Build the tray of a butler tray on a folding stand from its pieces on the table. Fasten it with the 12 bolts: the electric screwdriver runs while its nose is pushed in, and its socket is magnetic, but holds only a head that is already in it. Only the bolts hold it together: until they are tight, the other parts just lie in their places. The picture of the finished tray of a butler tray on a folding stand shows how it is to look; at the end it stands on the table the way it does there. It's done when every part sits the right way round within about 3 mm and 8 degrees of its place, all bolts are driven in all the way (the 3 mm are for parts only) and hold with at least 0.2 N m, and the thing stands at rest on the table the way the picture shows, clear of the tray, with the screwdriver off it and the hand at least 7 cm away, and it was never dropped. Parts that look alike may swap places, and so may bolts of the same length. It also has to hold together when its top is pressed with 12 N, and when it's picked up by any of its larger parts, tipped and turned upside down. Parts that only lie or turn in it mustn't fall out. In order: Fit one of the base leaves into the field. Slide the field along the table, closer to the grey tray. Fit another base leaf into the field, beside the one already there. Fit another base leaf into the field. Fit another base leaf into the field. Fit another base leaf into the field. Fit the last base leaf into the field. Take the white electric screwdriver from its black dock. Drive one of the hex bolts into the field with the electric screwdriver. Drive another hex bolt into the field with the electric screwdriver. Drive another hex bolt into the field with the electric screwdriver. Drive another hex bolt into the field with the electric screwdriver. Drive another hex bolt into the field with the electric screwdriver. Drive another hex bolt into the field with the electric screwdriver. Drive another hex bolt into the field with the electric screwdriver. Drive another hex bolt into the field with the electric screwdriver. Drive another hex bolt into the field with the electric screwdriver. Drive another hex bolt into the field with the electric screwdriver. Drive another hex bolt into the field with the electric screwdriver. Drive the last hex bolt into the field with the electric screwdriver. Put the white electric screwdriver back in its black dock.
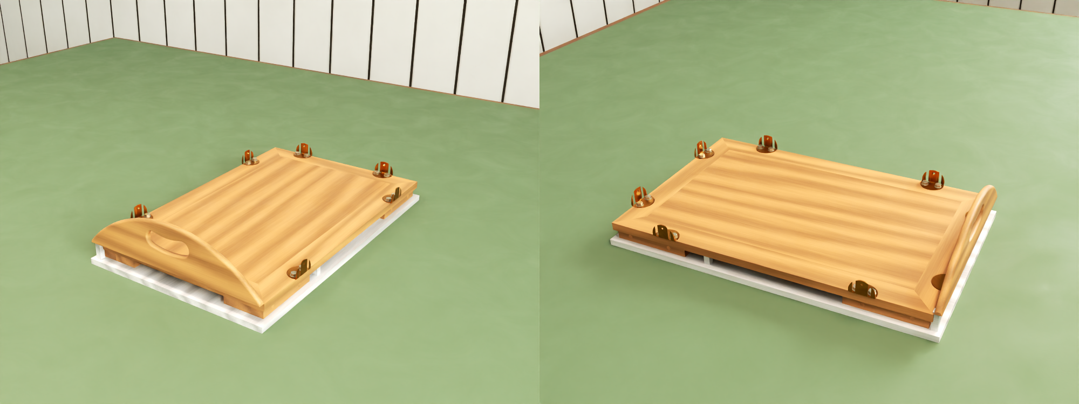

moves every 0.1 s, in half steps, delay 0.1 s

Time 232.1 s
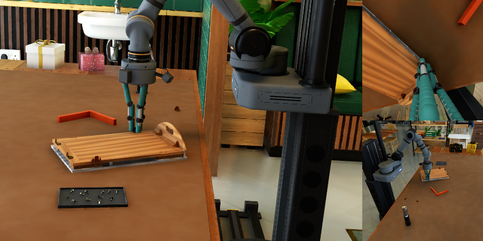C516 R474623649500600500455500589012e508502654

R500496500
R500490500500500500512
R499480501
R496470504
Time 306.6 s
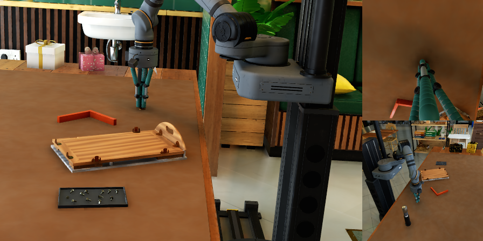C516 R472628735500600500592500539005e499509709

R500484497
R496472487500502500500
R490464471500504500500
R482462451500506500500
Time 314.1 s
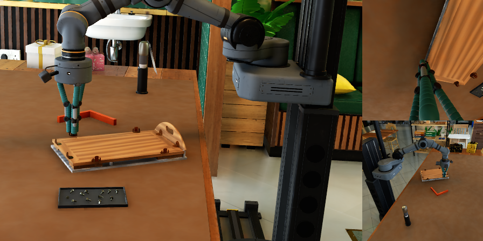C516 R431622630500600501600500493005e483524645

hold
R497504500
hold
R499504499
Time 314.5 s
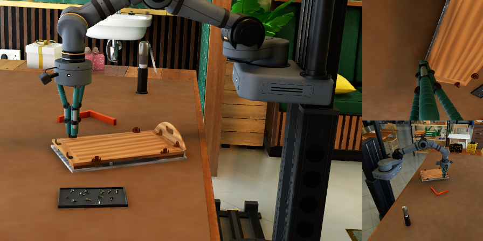C516 R430622630500600500600500493005e482525645

R502504496
R502504493
R503504492
hold
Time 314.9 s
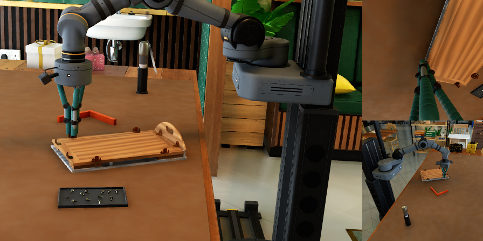C516 R431622630500600501600500493005e483525645

R502504493
hold
R502504496
R504504496
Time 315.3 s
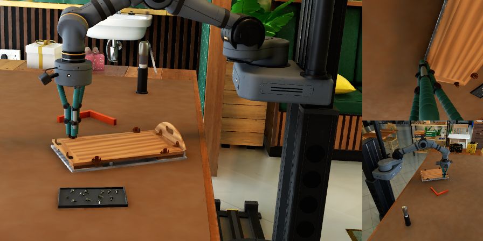C516 R431622629500600501600500493005e483525644

hold
R506502497
hold
R504502496
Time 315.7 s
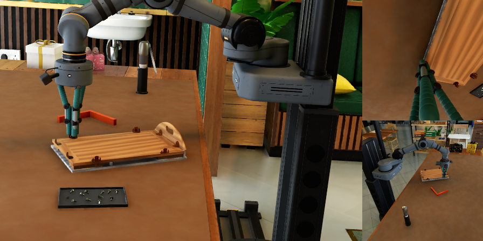C516 R431622629500600501600500493005e483525644

R504502493
hold
hold
hold
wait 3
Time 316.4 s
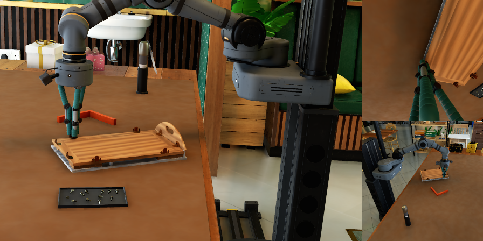C516 R431622628500600501600500493005e483525644

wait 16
R502502496499500499506
hold
hold
hold
hold
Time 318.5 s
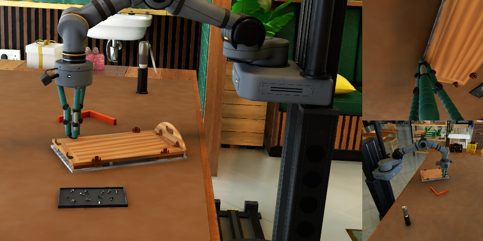C516 R431623628500600500600500493012e483525644

R500496500
R500492500
R499480501
R500470503500500500512
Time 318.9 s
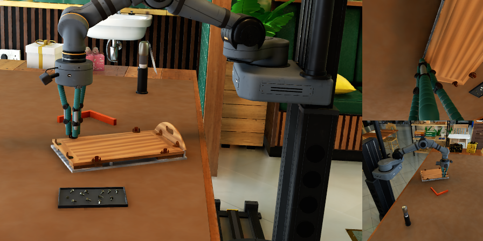C516 R432622628500600500600500493012e483524644

R500464503
R500462500
R500468500
R500478500
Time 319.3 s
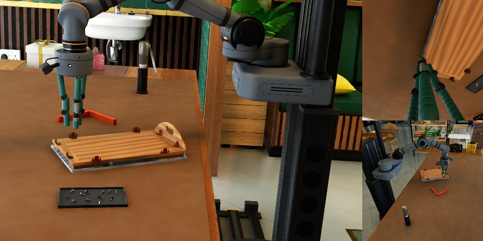C516 R431614628500600500600500493025e485520644

R500490500
hold
hold
hold
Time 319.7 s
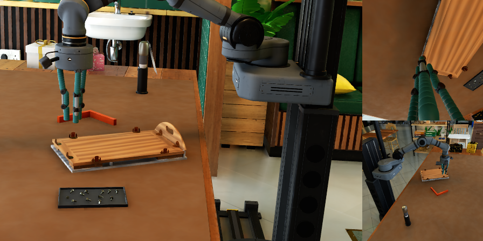C516 R431611628500600500600500493024e485519645

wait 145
R500492500
R500476500e503482494
R500460500e502464496
R500448500e499448496
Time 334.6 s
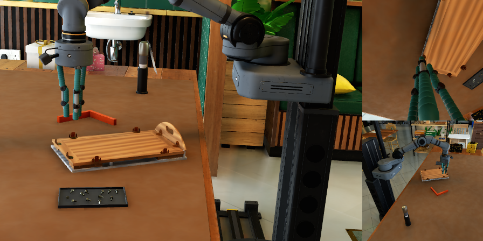C516 R431608628500600500600500493024e485517645

R500446500e499442496
R500442500e499440496
R500444500e500442494
R500454500e499450493
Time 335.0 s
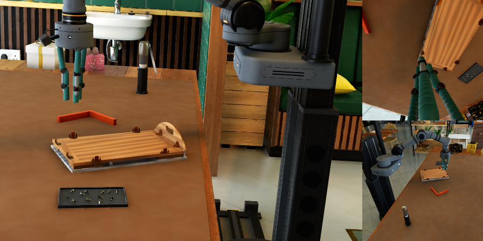C516 R431595628500600500600500493024e485506645

R500468500e499462493
R500484500
hold
hold
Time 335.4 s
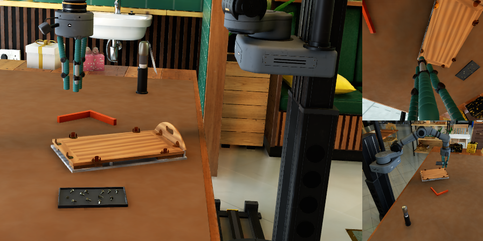C516 R432590628500600500600500493024e485498645

hold
hold
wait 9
R500498500500500500540
R501496507500500500540
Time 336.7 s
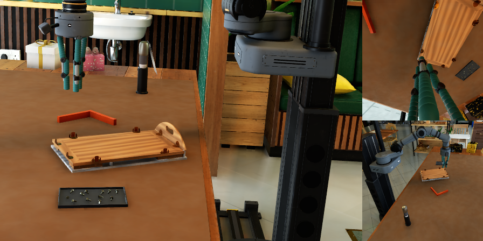C516 R431589628500600500600500493024e485498645

R502494520500500500540
R509490541500500500539
R515486563
R519480581
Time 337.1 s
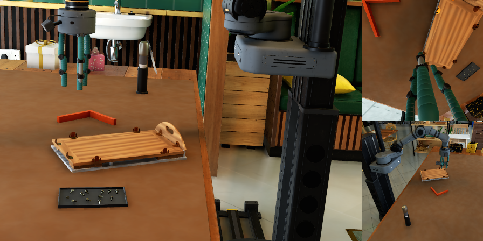C516 R433588634500600500600500493054e486495647

R521476595
R524474604
R524476607
R524478604
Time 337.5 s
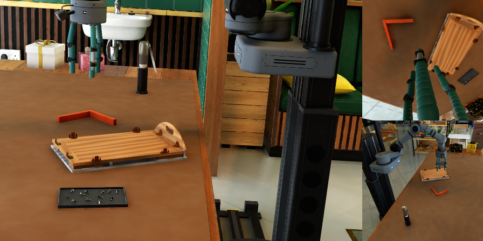C516 R437583655499600500600501493070e491486658

R524478601
R523480600
R521480604
R521482604
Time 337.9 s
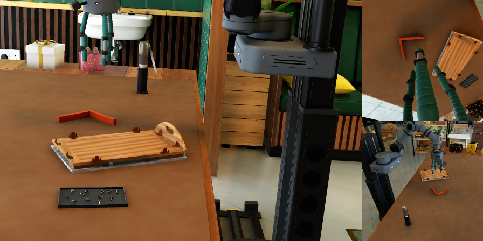C516 R442578677499600500600501493070e495479670

R521486604
R521486604
R520486602
R520488602
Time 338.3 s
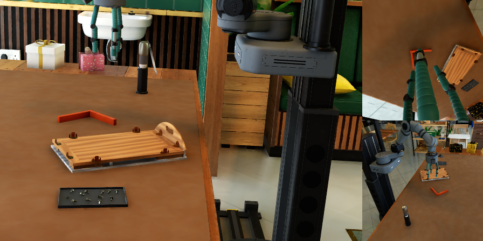C516 R447575700500600500600500493070e498476682

R520492602e503504552
R521492601
R524488598
R524488601
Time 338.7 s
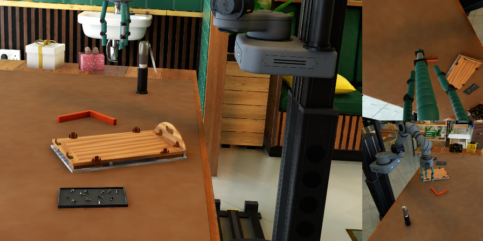C516 R452572722500600500600500493070e499476694

R522490603
R522490603
R522488603
R525490603
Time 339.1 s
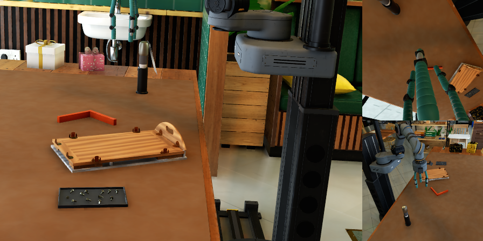C516 R457570744500600500600500493070e499476707

R528496603
R527500601
R520500600
R518502601
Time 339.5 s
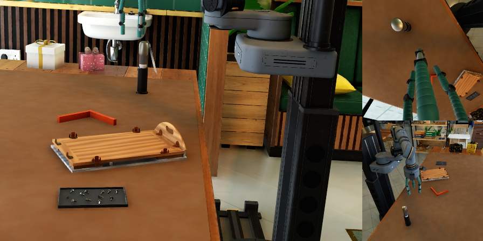C516 R462569766500600500600499493070e500479722

R521508604
R521510598
R519506587
R514504567
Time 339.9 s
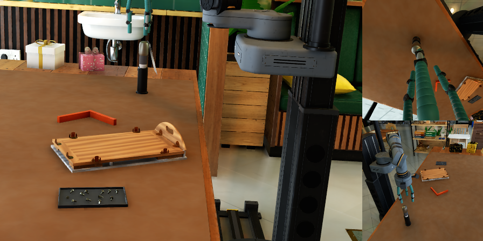C516 R467570788501600499600499493070e500484739

R510504543
R504504521
R501500507
hold
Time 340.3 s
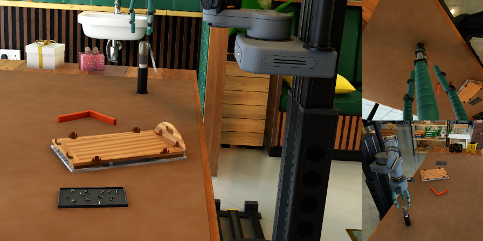C516 R468571796500600500600500493070e500488748

hold
hold
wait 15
R500504500
R501510499
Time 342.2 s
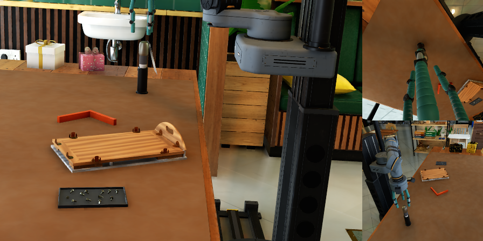C516 R468571796500600500600500493070e501488748

R500518497
R502528496
R503538494
R503544497e496522498
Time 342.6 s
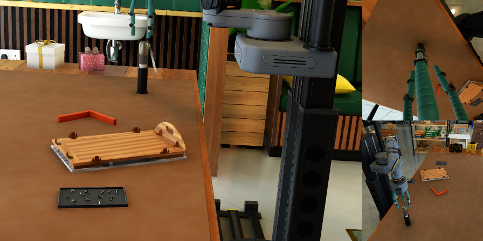C516 R469575796500600500600500493070e500489748

R500550497
R500552497
R500548497
R499538499
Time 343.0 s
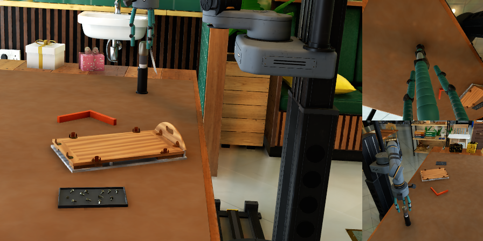C516 R469585795500600500600500493070e499494748

R497526500
R499516501
R500510500
hold
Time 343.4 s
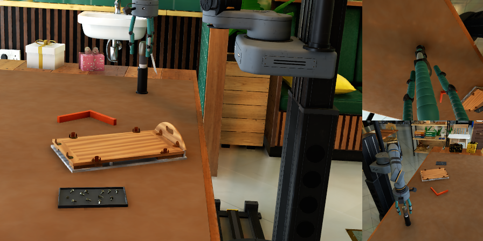C516 R469592795500600500600500493070e498497749

hold
R500498500500500500460
R500500500500500500460
R500500500500500500460
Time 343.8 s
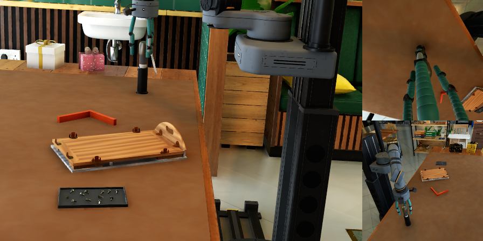C516 R469592795500600500600500493068e498497749

R500500500500500500460
R500500500500500500465
hold
hold
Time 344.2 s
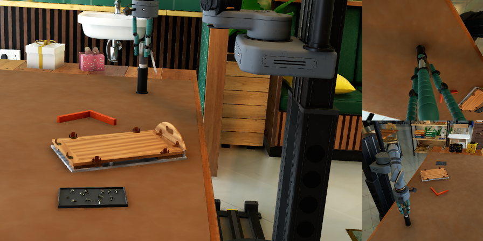C516 R469592795500600500600500493037e498497749

hold
hold
hold
hold
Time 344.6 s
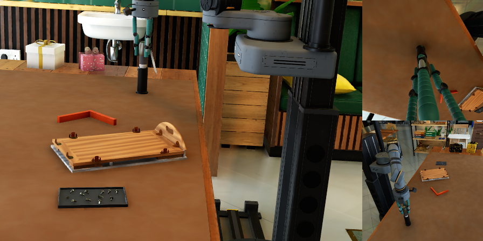C516 R469592795500600500600500493037e498497749

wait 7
R500498500
R500494500
R501482499
R501468499
R502450496
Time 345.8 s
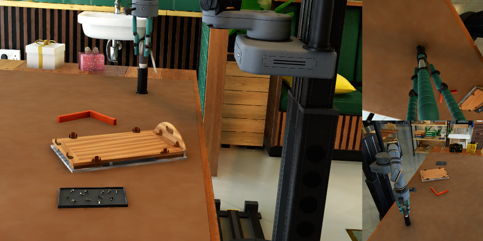C516 R469591795500600500600500493037e498496748

R502432496
R502420496
R500414500
R499416501
